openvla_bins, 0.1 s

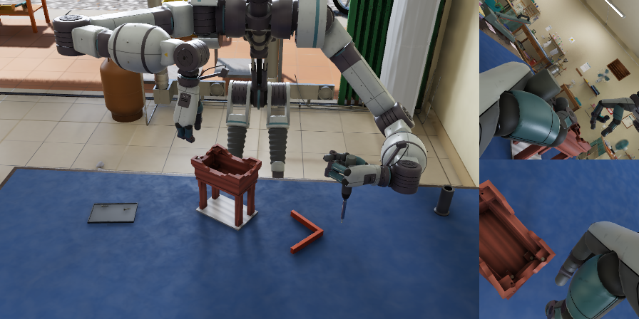R -142 -86 1541, 7 49 87, -37 82 -43, 13, tips 22 34 153, 23 81 155, 9 54 93. L 251 3 1480, -82 -34 46, 57 -39 72, 0, tips 47 -80 125, 30 -52 80, 8 -50 80. Base. Camera 1803, 0 -83 -55

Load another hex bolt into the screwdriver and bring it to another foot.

137 126 130 114 138 144 21 128 128 127 128 127 127 128 128 128 128 128 128 128 128 128 0 128 128 129 128 128 128 128 128 128 128 128 128
